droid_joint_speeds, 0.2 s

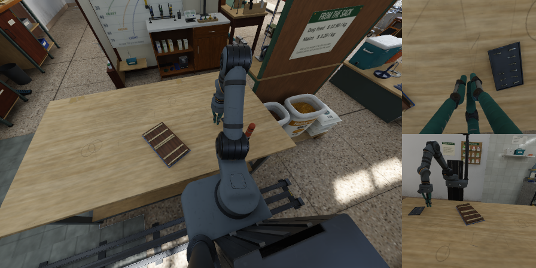R joints 12 4 36 117 -7 30 116, 541 -126 69, 2 0 -100, 63 -78 1, 12. Torso joints 726. Base. Camera 8 148 788, 54 -16 -83, -29 -96 0

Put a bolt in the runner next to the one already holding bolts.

[0.00, 0.45, 0.06, -0.09, -0.36, -0.02, 1.18, 0.91, 0.000, 0.000, 0.000, 0.00]
